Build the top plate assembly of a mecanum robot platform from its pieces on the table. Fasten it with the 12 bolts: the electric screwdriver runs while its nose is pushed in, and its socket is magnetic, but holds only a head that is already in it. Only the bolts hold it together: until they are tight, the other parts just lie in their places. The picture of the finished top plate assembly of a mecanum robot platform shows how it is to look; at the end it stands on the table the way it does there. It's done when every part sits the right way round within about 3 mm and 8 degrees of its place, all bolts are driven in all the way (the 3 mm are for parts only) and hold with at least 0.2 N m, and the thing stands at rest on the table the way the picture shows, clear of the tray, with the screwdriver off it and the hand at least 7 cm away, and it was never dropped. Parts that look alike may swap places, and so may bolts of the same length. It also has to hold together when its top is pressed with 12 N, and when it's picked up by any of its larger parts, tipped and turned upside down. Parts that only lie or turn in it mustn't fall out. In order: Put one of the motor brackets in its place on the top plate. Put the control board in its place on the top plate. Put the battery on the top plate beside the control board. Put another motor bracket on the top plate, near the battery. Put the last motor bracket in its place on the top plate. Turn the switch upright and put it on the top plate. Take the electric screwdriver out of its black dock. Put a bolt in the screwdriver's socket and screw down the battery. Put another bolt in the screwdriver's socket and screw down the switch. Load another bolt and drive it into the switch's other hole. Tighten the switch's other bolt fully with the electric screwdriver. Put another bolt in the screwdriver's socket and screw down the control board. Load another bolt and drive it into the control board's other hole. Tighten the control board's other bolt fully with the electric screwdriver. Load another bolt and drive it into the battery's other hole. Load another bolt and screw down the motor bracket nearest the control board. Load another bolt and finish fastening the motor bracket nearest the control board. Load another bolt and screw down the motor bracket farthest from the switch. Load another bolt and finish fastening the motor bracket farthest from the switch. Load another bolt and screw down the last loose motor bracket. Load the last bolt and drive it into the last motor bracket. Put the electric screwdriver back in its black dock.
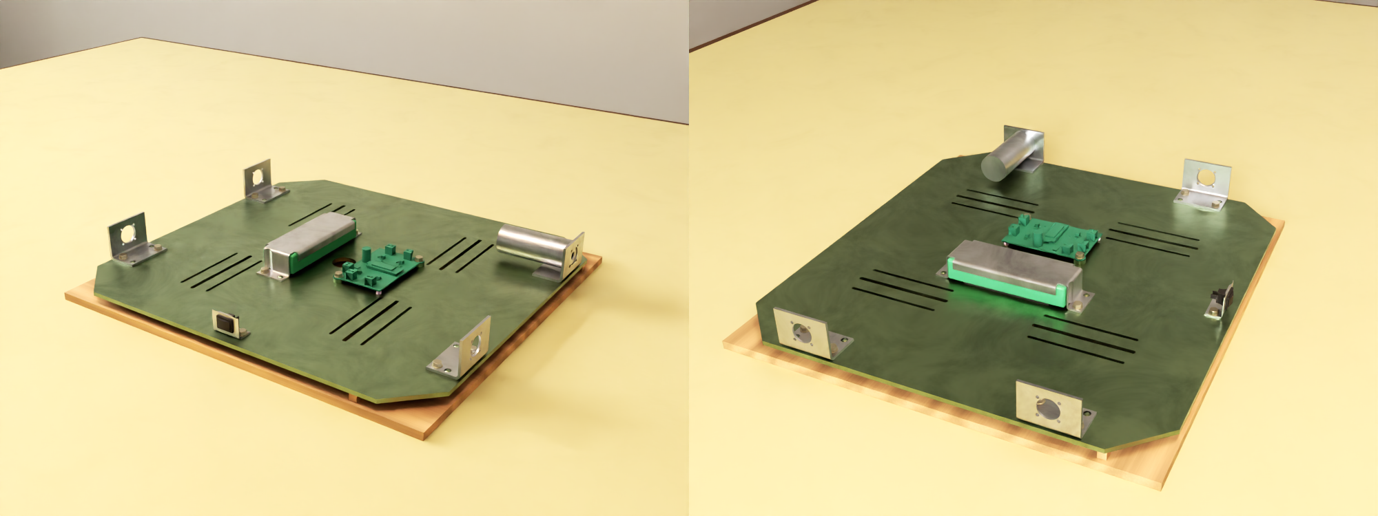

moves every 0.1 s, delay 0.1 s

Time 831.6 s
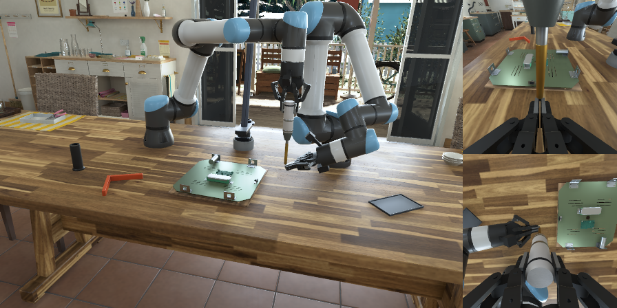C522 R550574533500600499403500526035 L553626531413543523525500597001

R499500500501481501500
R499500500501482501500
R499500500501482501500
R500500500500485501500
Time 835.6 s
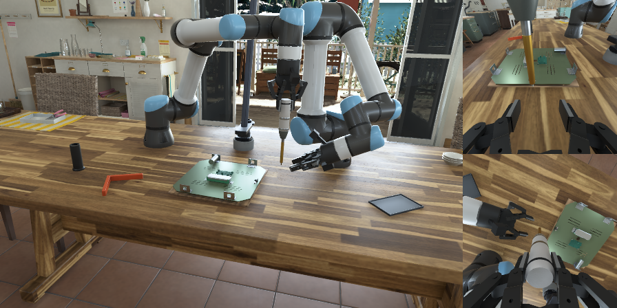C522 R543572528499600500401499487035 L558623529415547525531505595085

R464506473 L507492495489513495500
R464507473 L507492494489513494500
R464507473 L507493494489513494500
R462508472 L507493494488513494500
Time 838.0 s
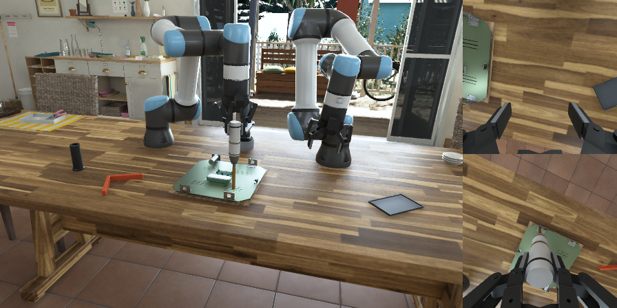C522 R504583499499600500401499488035 L579603513493599508599508486085

L505495495493508495500
L504496497495506497500
L503498498497503498500
L501498499498502498500
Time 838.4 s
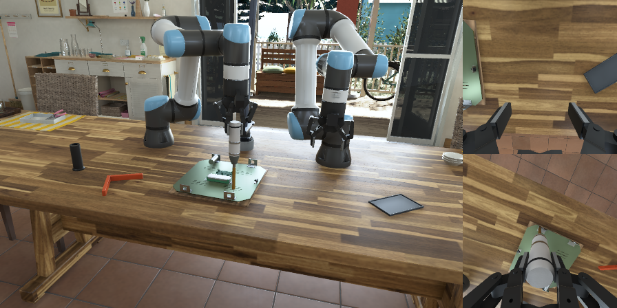C522 R504583499499600500401499488035 L581601511499600501597502476085

L500499499
L501499499499501499500
hold
hold
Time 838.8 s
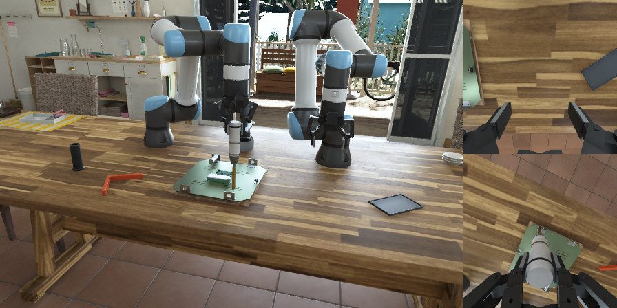C522 R504583499499600500401499488035 L581601511500600500597500475085

hold
hold
hold
hold
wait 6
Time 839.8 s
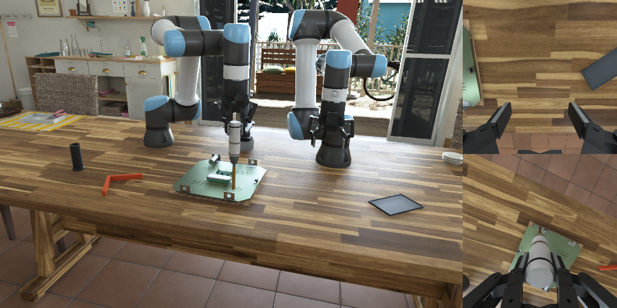C522 R504583499499600500401499488035 L581601511500600500597500475085

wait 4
R500503504
R500508508
R501510506
R500509502
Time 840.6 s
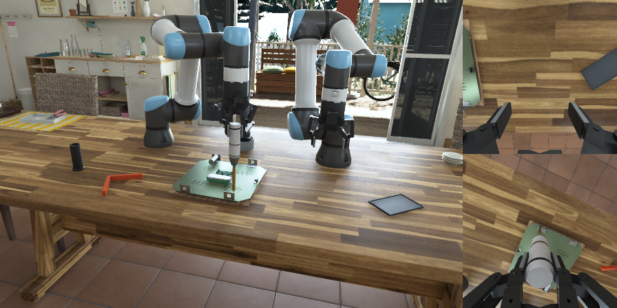C522 R504586501499600500401499488035 L581601511500600500597500475085

R500506500
R500504500
R500503500
R500503500
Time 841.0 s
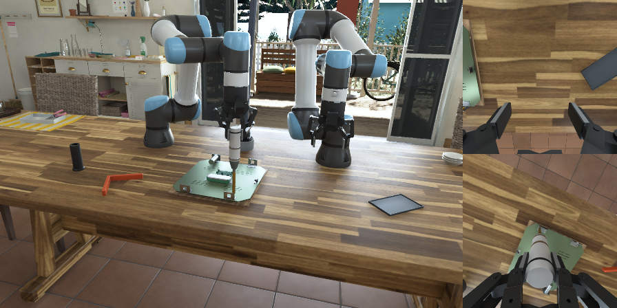C522 R504589501499600500401499488035 L581601511500600500597500475085

R500502500
R500502500
R500501500
R499501500
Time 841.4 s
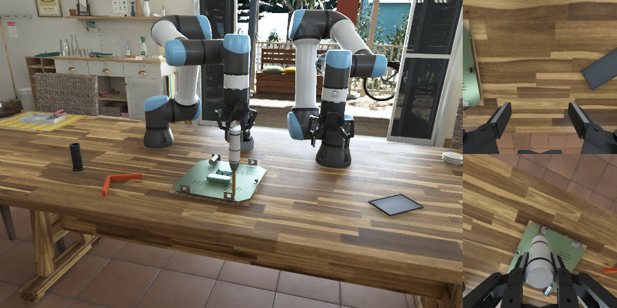C522 R504590501499600500401499488035 L581601511500600500597500475085

R499501500
R500501500
R500501500
R500502500
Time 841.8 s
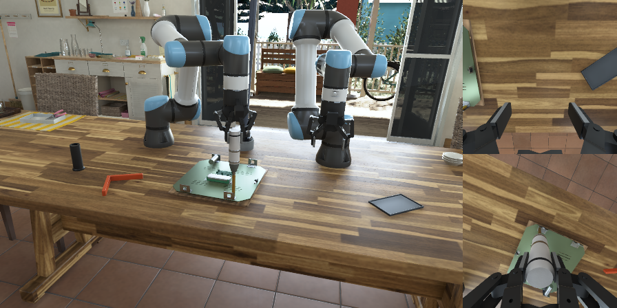C522 R504591501499600500401499488035 L581601511500600500597500475085

hold
hold
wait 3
R500500500
R500502500
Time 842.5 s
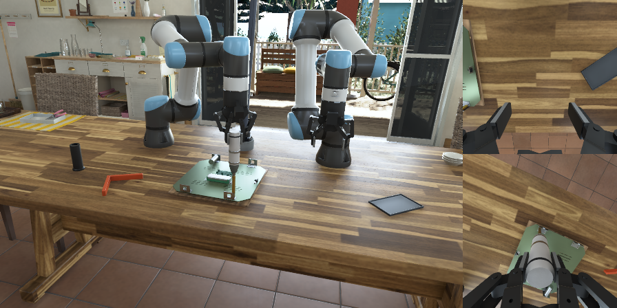C522 R504592501499600500401499488035 L581601511500600500597500475085

R500504500
R500506500
R500507501
hold
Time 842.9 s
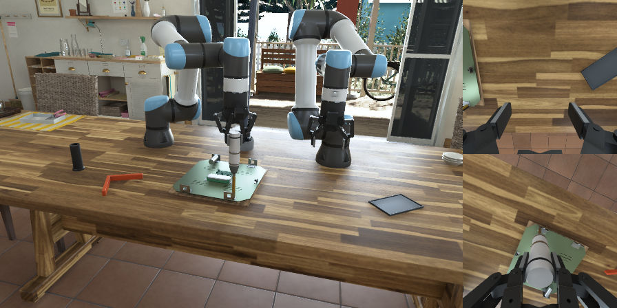C522 R504593501499600500401499488035 L581601511500600500597500475085

R500504501500500500500
R499505501
hold
R499505501
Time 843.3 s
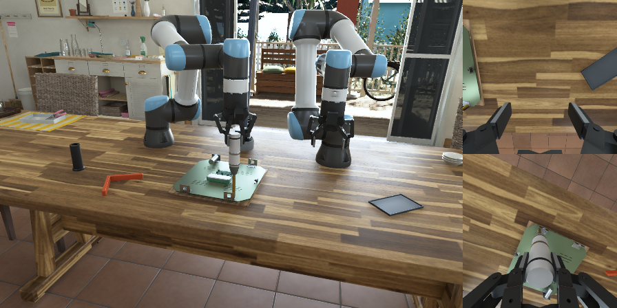C522 R504593502499600499401499488035 L581601511500600500597500475085

hold
R499505500
R499506500
R499506500
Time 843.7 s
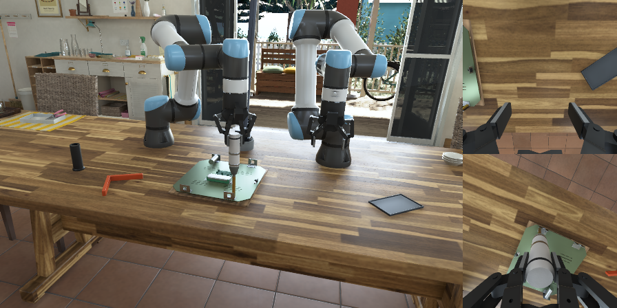C522 R503593502500600499401500488035 L581601511500600500597500475085

R500505500
hold
R500506500
hold
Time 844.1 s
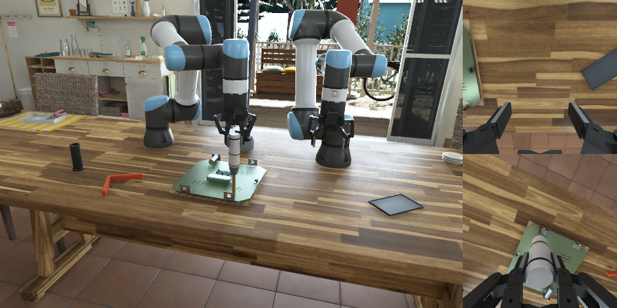C522 R503594501500600499401500488035 L581601511500600500597500475085

hold
hold
hold
R500506501
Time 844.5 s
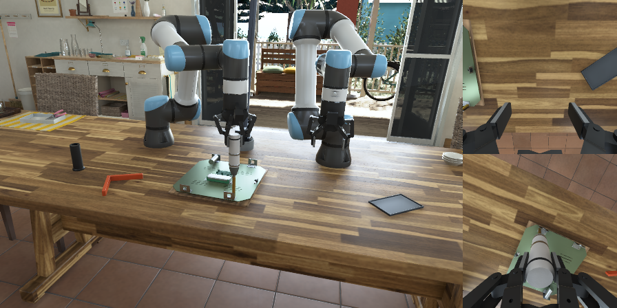C522 R503594501500600499401499488035 L581601511500600500597500475085

hold
hold
hold
hold
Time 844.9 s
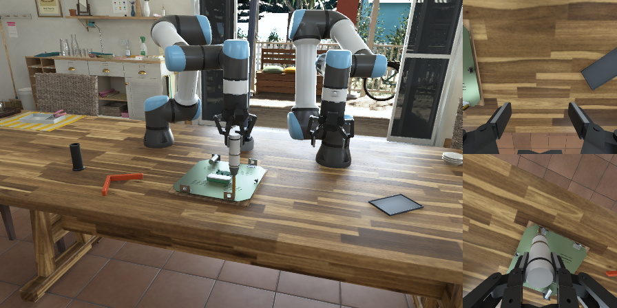C522 R504594501499600499401499488035 L581601511500600500597500475085

hold
R499506501
hold
hold
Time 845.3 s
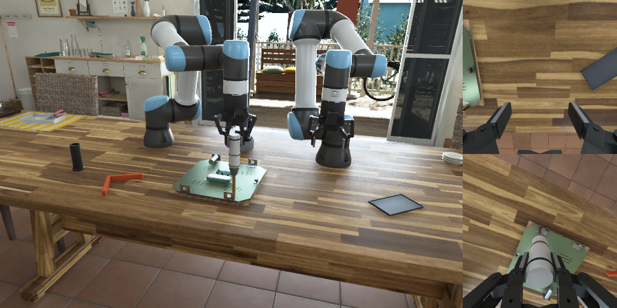C522 R503594502500600499401499488035 L581601511500600500597500475085

hold
R500506500
hold
hold
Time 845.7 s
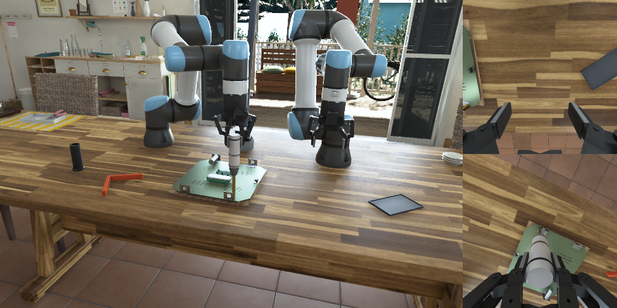C522 R503594501500600499401499487035 L581601511500600500597500475085

hold
hold
hold
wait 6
R500504500
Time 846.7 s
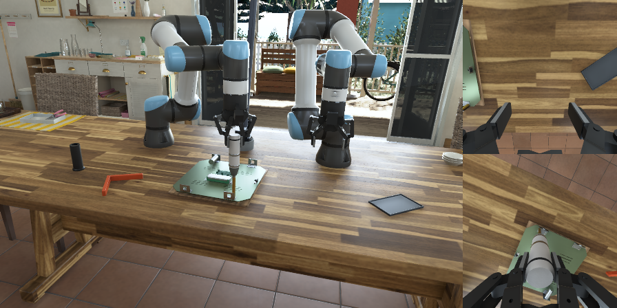C522 R504594501500600499401499487035 L581601511500600500597500475085

R500503500
R500502500
R500501500
R500500500
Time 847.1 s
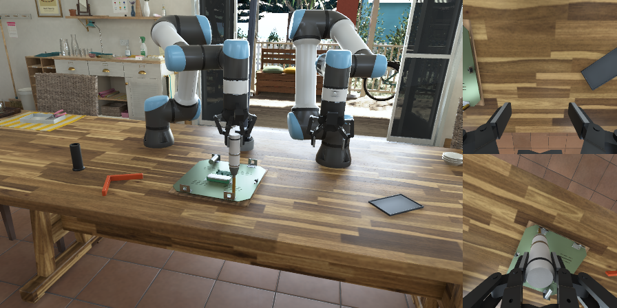C522 R504594501499600499401499488035 L581601511500600500597500475085

R500500500
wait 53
R500500500
R500498500
R500494500
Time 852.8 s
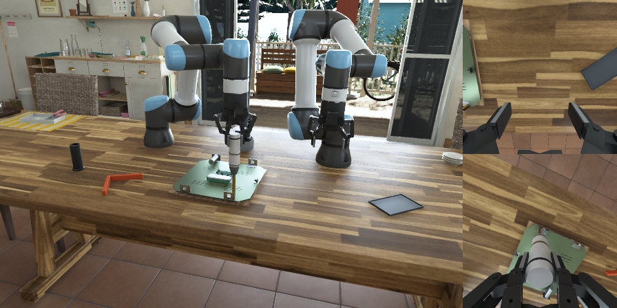C522 R504593501499600499401499488035 L581601511500600500597500475085

R500484500
R497475501
R482477508500501500500
R466483514500503500500
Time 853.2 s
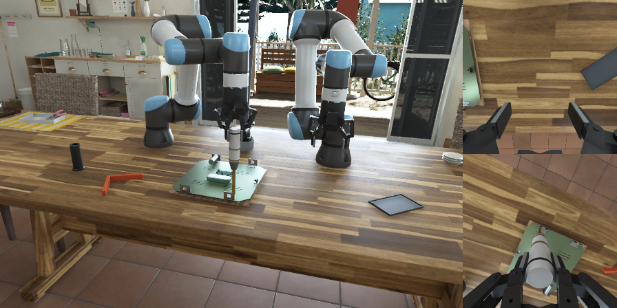C522 R503588502499600499401499488035 L581601511500600500597500475085

R458486518500503500500
R456491520500503500500 L500500500
R454493519500503500500
R453493519501503501500
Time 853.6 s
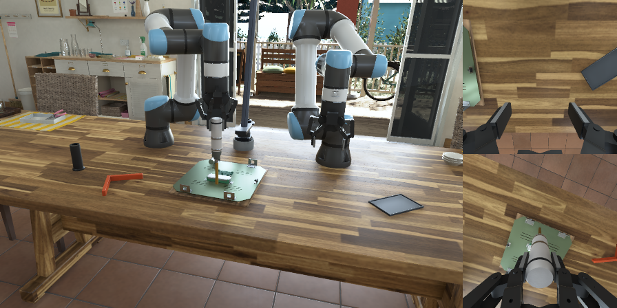C522 R486583509500600499400500492035 L581601511500600500597500475085

R453493519501503501500
R454493518500503501500
R455493518500503501500
R456494518501503500500
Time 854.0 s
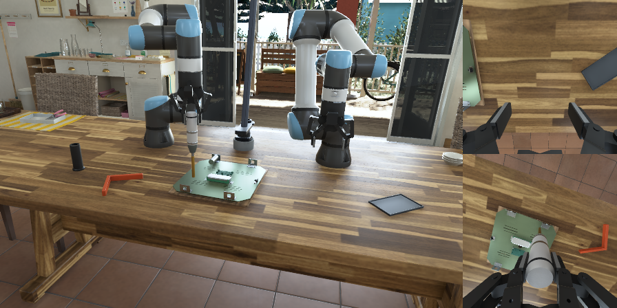C522 R466580517500600499400500496035 L581601511500600500597500475085

R456493518501503500500
R455493519500504501500
R455492520500504501500
R454491520500503501500
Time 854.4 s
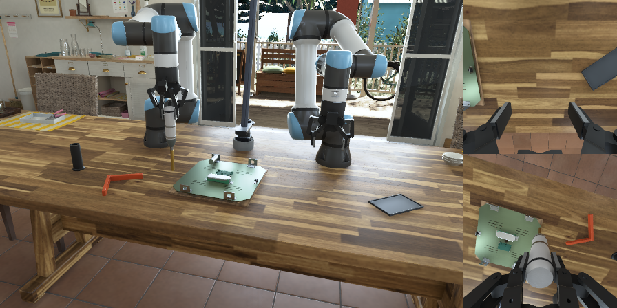C522 R444578526500600499400500502035 L581601511500600500597500475085

R453491520501503501500
R453492519501503501500
R452493520500503500500
R453494521500503501500
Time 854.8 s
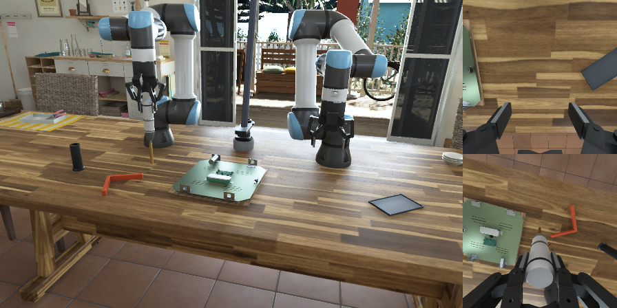C522 R426575533500600500400500506035 L581601511500600500597500475085

R455494520500503501500
R456494519501503501500
R456493518501503501500
R454493518501503501500
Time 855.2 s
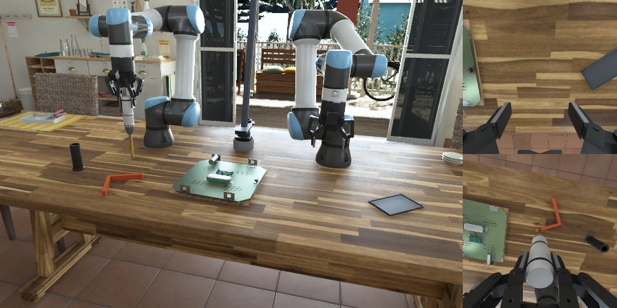C522 R407573542500600499401500510035 L581601511500600500597500475085

R453493518500504501500
R454493518500504500500
R453493518501503500500
R454494518501503501500
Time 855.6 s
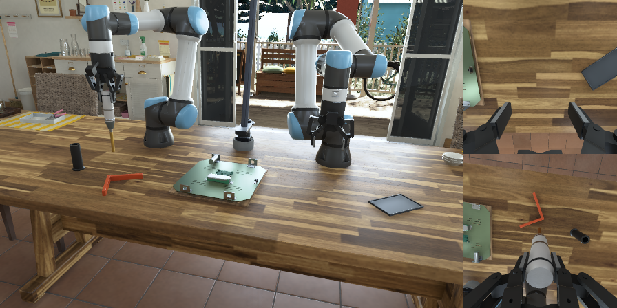C522 R387570550500600499401500516035 L581601511500600500597500475085

R453493518500503501500
R453492519500503501500
R454493520501503501500
R456494520501503501500
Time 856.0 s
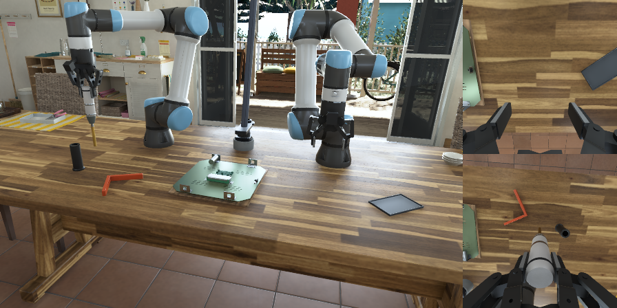C522 R366568558500600499402500520035 L581601511500600500597500475085

R458494518500503500500
R463494515500503500500
R472497512
R482502508501501501500
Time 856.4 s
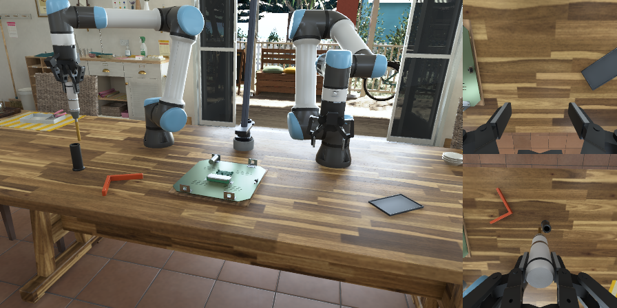C522 R347565566500600500403500525035 L581601511500600500597500475085

R491505503
R497505500
R500504500
R500503500
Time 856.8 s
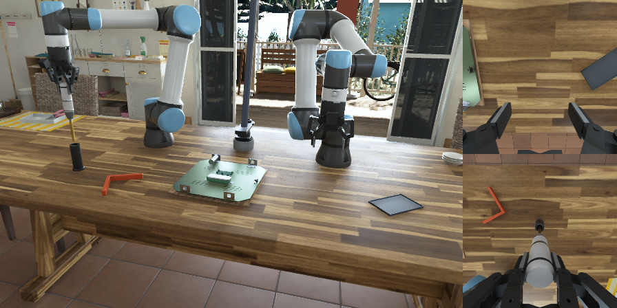C522 R343567567499600501403499525035 L581601511500600500597500475085

hold
hold
hold
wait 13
R500501500
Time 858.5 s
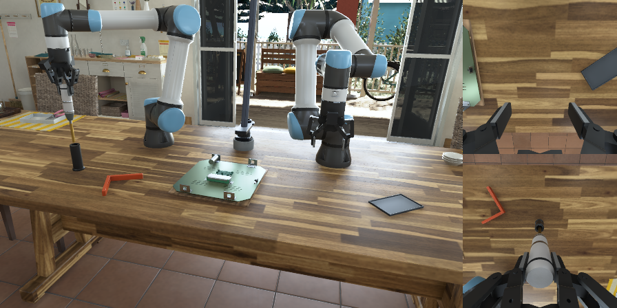C522 R344569567499600500403499525035 L581601511500600500597500475085

R501503500
R501505500
R500505500
R500505500
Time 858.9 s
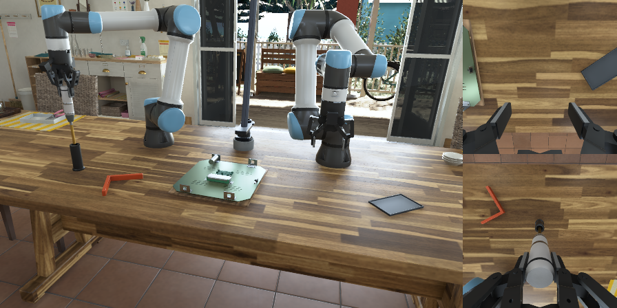C522 R344571567499600500403499525035 L581601511500600500597500475085

R500504500
R500504500
R500504500
R500504500
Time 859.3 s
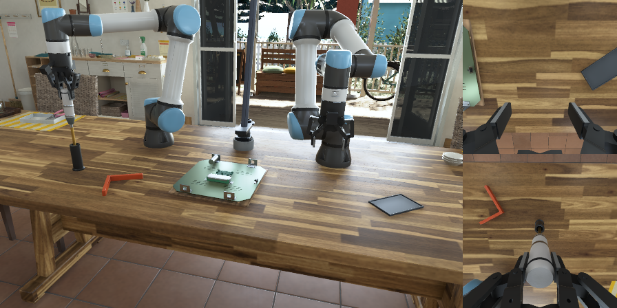C522 R344573567499600500403499525035 L581601511500600500597500475085

R500503500
hold
hold
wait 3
R500505500
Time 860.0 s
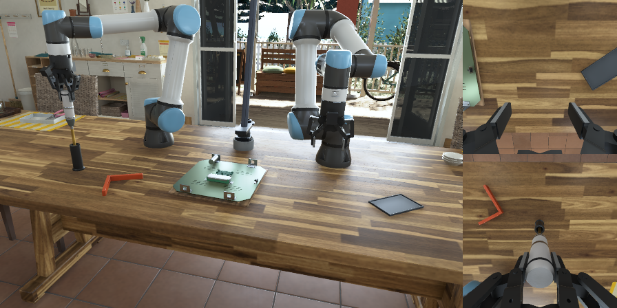C522 R344574567499600500403499525035 L581601511500600500597500475085

R500514500
R501522500
R501526500
R500528500
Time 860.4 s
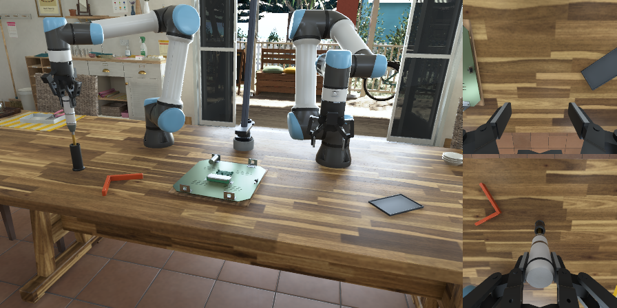C522 R344582567499600500403499525035 L581601511500600500597500475085

R499529500
R499524500
R500517501
R500510501
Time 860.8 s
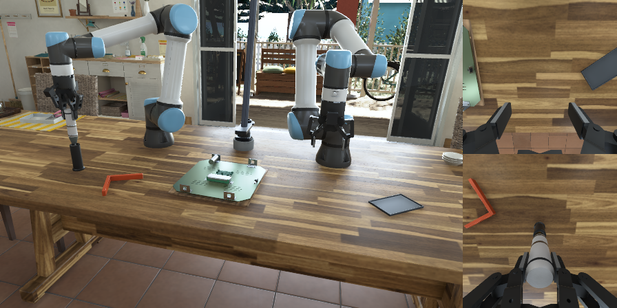C522 R344593567499600500403499525035 L581601511500600500597500475085

R500506500
R500503500
R500503500
hold
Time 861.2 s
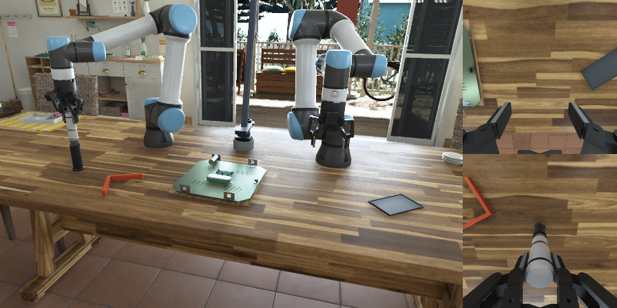C522 R344596567499600500403499525035 L581601511500600500597500475085

R500501501
hold
hold
hold
R500502501500500500527
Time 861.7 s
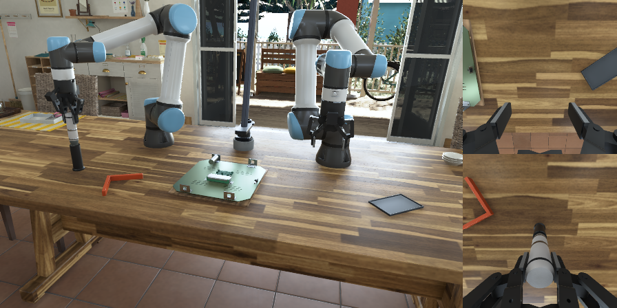C522 R344596567499600500403499525035 L581601511500600500597500475085

hold
hold
hold
hold
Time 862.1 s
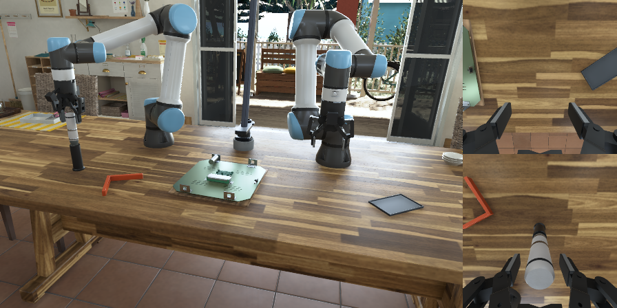C522 R344597568499600500403499525062 L581601511500600500597500475085

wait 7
R500493499
R500483499500500500523
R500473499
R500469500
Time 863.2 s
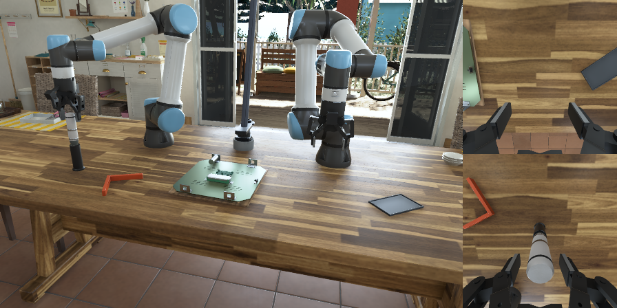C522 R344593567499600500403499525062 L581601511500600500597500475085

R499471500
R499478499501500500500
R499485499
R500490500
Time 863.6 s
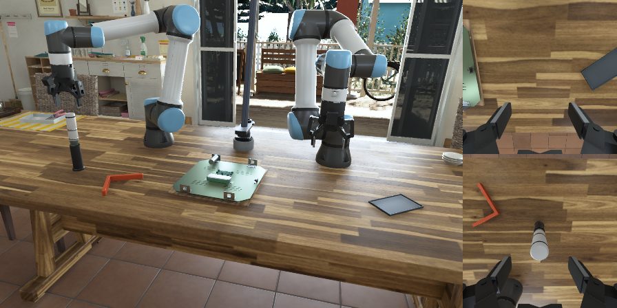C522 R344581567499600500403499525085 L581601511500600500597500475085

R501493501
R501496500
hold
hold
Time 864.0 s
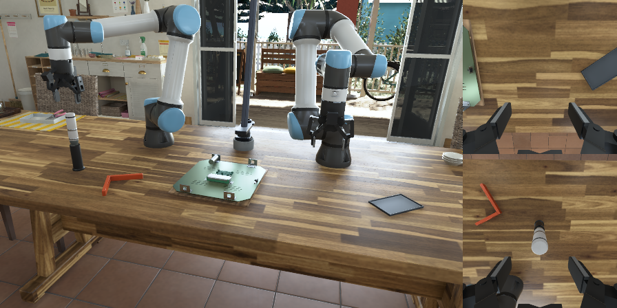C522 R344578567499600500403499525085 L581601511500600500597500475085

hold
hold
hold
hold
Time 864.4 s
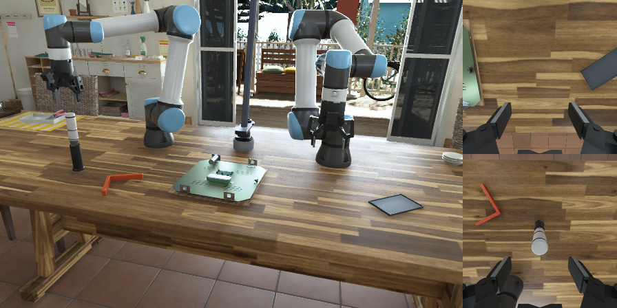C522 R344578567499600500403499525085 L581601511500600500597500475085

hold
hold
hold
hold
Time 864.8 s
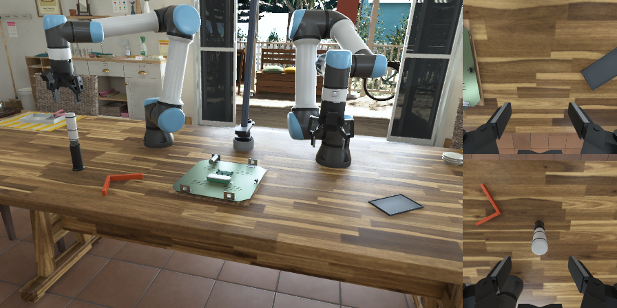C522 R344578567499600500403499525085 L581601511500600500597500475085

done
